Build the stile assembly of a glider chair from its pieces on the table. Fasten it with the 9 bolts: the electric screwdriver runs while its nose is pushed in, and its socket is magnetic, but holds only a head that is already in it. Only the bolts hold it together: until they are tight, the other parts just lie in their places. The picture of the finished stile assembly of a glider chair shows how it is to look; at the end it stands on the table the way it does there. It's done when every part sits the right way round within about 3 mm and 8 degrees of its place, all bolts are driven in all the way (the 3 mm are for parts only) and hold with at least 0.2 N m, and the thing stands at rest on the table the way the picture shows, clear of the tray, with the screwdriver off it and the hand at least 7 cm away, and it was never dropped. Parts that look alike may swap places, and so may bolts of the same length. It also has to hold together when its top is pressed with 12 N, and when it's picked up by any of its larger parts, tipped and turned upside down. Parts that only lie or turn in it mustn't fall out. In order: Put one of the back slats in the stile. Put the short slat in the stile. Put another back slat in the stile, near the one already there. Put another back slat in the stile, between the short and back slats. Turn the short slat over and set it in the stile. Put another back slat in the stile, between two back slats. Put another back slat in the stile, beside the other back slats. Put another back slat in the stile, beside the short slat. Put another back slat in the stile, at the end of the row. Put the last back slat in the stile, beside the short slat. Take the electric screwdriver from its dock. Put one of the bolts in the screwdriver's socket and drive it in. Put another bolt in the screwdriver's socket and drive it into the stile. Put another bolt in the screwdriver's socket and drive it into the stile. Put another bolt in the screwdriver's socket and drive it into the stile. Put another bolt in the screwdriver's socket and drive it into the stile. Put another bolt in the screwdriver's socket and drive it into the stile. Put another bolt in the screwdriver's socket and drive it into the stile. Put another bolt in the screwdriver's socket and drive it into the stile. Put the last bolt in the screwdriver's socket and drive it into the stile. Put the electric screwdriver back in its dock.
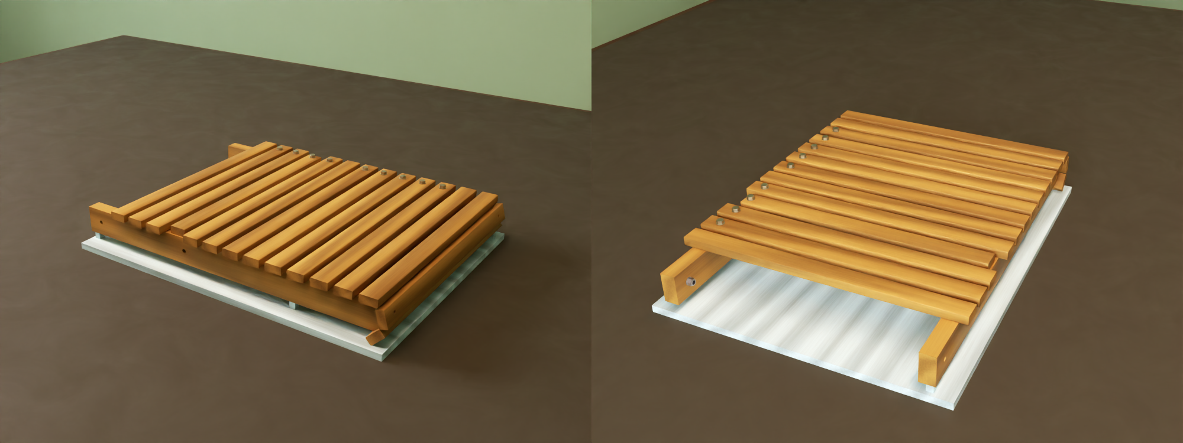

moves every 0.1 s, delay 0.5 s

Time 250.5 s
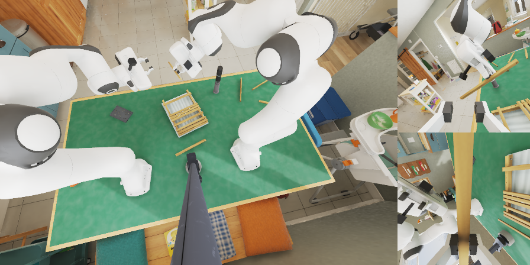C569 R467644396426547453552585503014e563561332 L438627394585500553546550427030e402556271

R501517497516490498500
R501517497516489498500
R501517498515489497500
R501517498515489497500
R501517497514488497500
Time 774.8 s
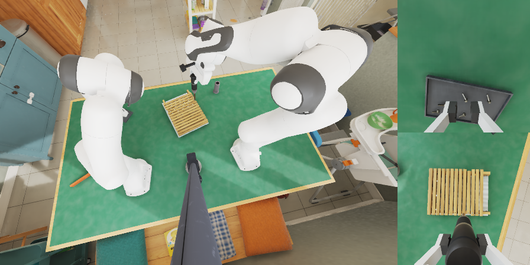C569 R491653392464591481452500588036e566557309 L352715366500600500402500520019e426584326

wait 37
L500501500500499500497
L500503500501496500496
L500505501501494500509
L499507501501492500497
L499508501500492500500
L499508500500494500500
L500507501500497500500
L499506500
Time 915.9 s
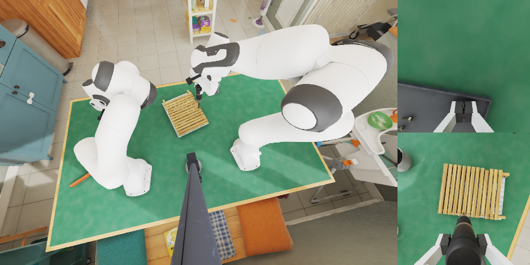C569 R499659377466592478445499583036e570557297 L341720370496598482403500524002e432603337

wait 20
R500500500
R500502500
R500503500
hold
R500503500
hold
hold
R501503499
hold
hold
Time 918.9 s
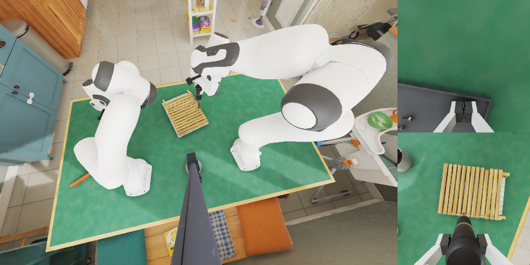C569 R499659378466592478445500583036e570557298 L341720370496598482403500524002e432603338

R500503500
hold
hold
hold
R500503500
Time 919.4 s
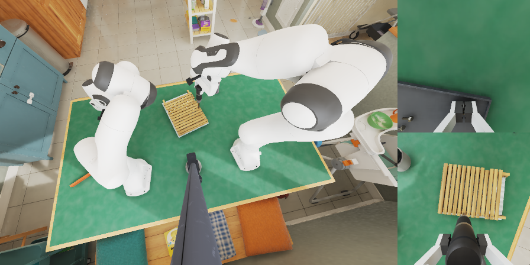C569 R499660378466591478445499583036e570557298 L341720370496598482403500524002e432603338

hold
hold
hold
R501503499
hold
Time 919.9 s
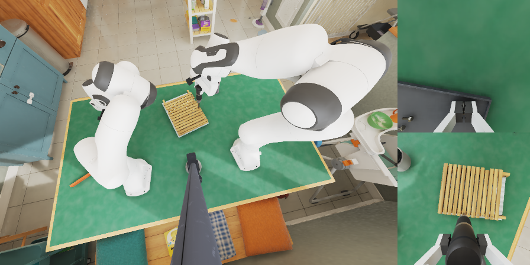C569 R499660378466592478445500583036e570557298 L341720370496598482403500524002e432603338

hold
R500503500
hold
hold
hold
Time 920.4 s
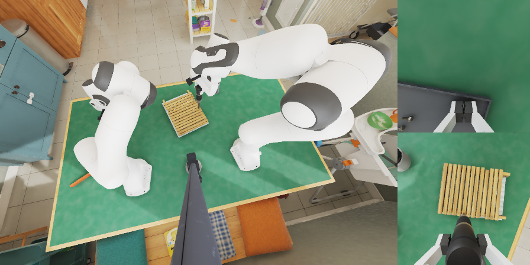C569 R499660378466591478445499583036e570557298 L341720370496598482403500524002e432603338

hold
R500503500
hold
R500503500
hold
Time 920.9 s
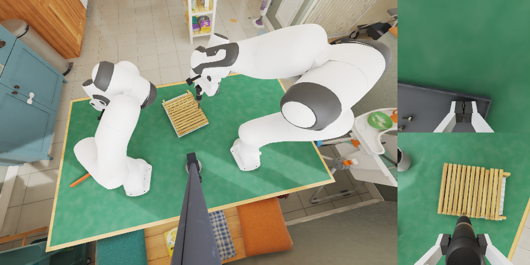C569 R499660378466592478445500583036e570557298 L341720370496598482403500524002e432603338

hold
R500503499
hold
R500503500
R501503500
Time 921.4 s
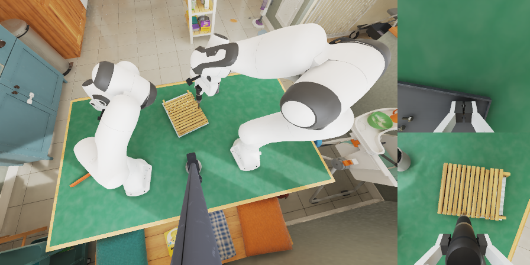C569 R499660378466592478445500583036e570557299 L341720370496598482403500524002e432603338

R501504500
hold
hold
hold
hold
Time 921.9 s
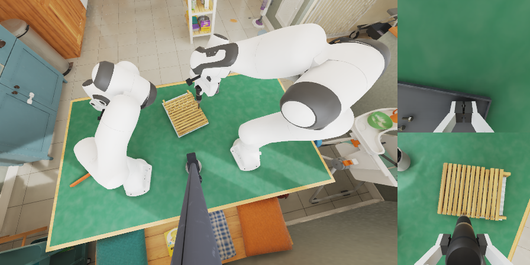C569 R499661378466592478445500583036e570557299 L341720370496598482403500524002e432603338

hold
hold
hold
R500504499
hold
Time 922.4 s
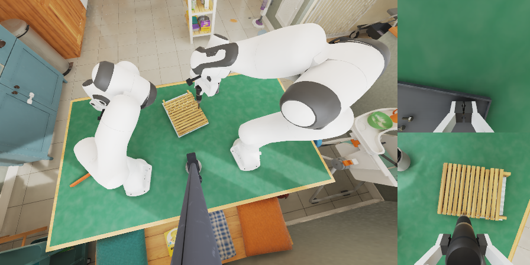C569 R499661378466591478445500583036e570557299 L341720370496598482403500524002e432603338

hold
R501503500
hold
R501504500
R500503499
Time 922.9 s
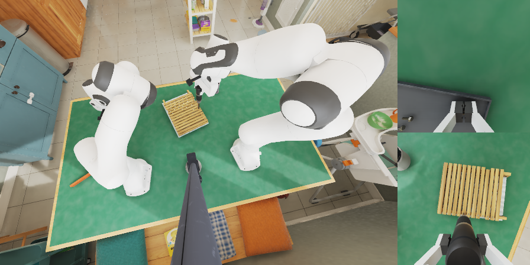C569 R498661378467592478444500583036e570557299 L341720370496598482403500524002e432603338

R500501499
R501499499
R501498500
R500498500
hold
R500501500
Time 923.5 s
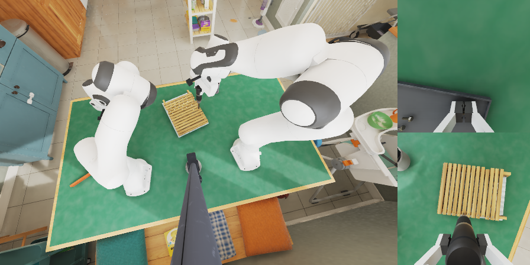C569 R499661378466592478445500583036e570557299 L341720370496598482403500524002e432603338

R501503500
R501505500
R500506500
R500506500
hold
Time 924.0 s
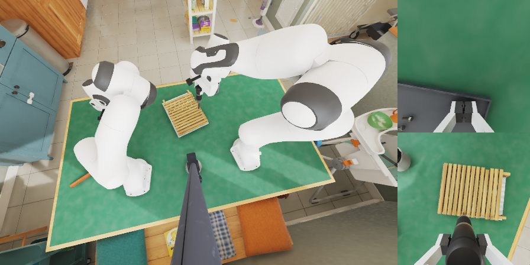C569 R499660377466592478445499583036e570557298 L341720370496598482403500524002e432603338

R501503499
R501501499501498499500
R500499499501497499500
R500498500500497499500
R501498500
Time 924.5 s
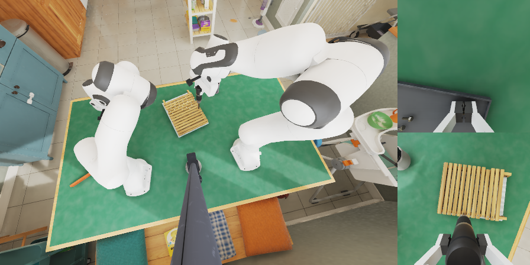C569 R499661378466591478444500583036e570557299 L341720370496598482403500524002e432603338

R501499500
hold
hold
hold
hold
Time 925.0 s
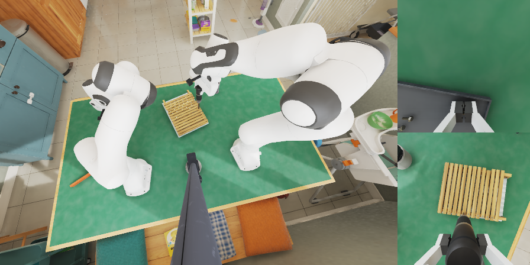C569 R499660378467592477442500581036e570557299 L341720370496598482403500524002e432603338

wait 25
R500498500
R500496500
R500495500
hold
R500497500500499500500
hold
hold
hold
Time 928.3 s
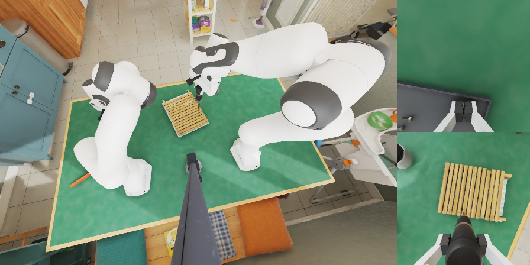C569 R499660377468592477441500581036e570557299 L341720370496598482403500524002e432603337

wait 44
L500498500
L500492500
L501485500
L503480501
L507479502500501498500e507488489
L518482504501503495500
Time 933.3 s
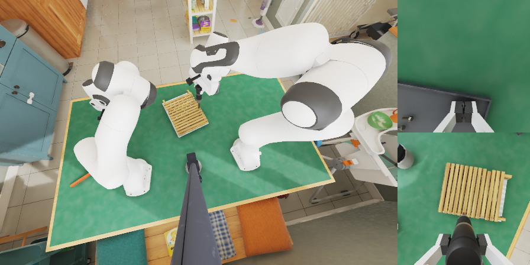C569 R499659377468592477441500581036e570557298 L341720370496598482403500524002e432603337

L529487506502505492500
L541491510502507489500
L549493512503509486500
L554493513504509485500e499478481
L554493512505509485500
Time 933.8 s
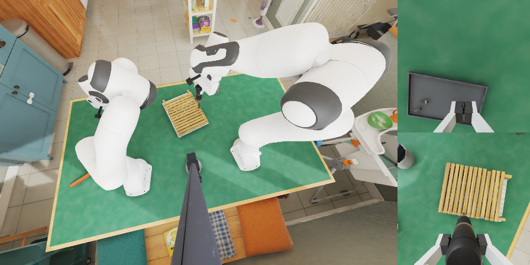C569 R499659377468592476441500581036e570557299 L345710370499599483403503526002e434596332

L553494513506509485500
L552493513507509485500
L552493513507509485500e493485486
L553492512507509486500
L553493512508508486500
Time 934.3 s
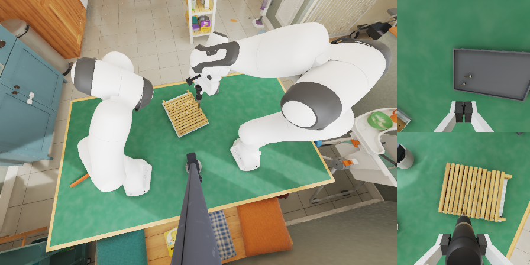C569 R499659377468592476441500581036e570557299 L371706376520597488412523541002e434584322

L552492513509508486500e494491491
L552492512509508486500
L553492512509508486500
L552493513510507486500e499498497
L552493513511506487500
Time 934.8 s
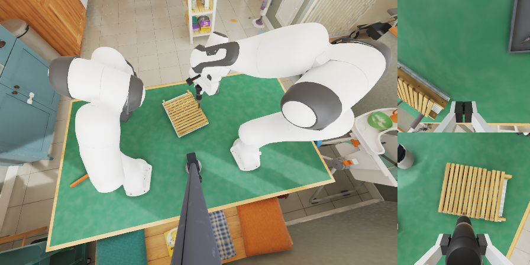C569 R499659377468592477441500581036e570557298 L399703383543590496428537559002e430576315

L552493512511506487500
R501498501 L552492512511506487500e506503500
R501492500 L553492513512506487500
R500484500 L553492513512505487500
R499476501 L552492513512504487500
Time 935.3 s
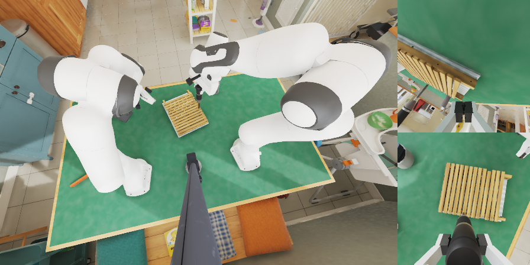C569 R499659377468592477441500581036e570557298 L427699390564577503448541575002e429574312

R500472504 L552492513513504488500e512508503
R502470510 L552493513514503488500
R503470518 L552493513514503488500
R504470528 L550493513514502488500e514512505
R506470536 L550492512514502488500
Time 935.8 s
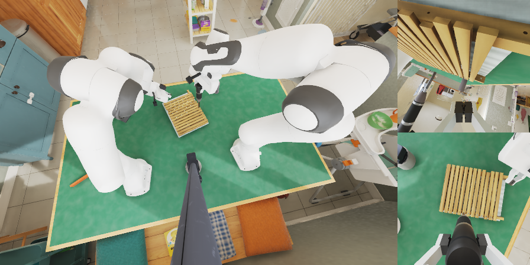C569 R499653377468592477441500581036e571558295 L455694396580559509466533588002e432576313

R507469539 L550494512514501489500
R507470539 L547494512513501490500
R506473535 L541495510511501491500e514515504
R505480530 L532496508509500492500
R503494521 L522498505506499495500
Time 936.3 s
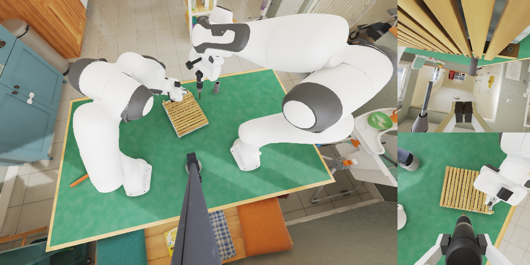C569 R500638389468592476441500580036e571557299 L483690403592537516477516596002e439581315

R502508513 L513500504504499497500
R501513505 L506501502
R500510501
R500505499
L499499501
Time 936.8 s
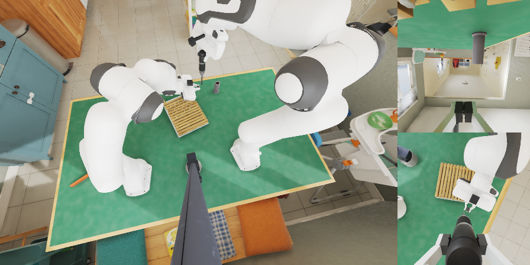C569 R503627405468592476441500580036e570557311 L503687407596520520480501598002e445588317

hold
hold
hold
hold
hold
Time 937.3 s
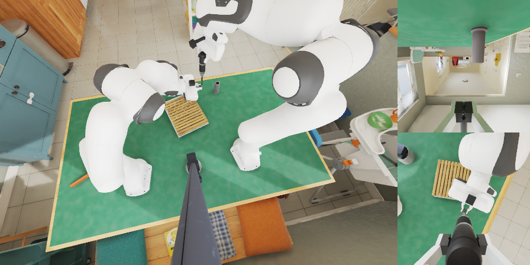C569 R504632407468592476441500580036e570557312 L505687408596518521479499598002e446589317

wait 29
R499501501
R499503502
R499503501
R500502500
R500502500
R500503500
R500503500
